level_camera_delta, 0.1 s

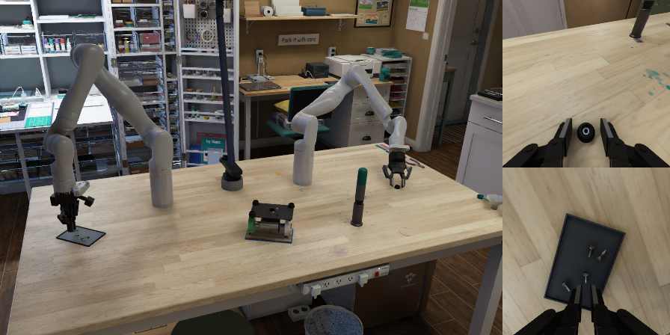R -646 838 1418, 0 100 0, -7 0 -100, 11. L 688 865 1878, -11 65 -75, -99 0 14, 40. Camera 891, 0 39 92, 100 -1 0

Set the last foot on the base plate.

R500500500 L500495499515500498500
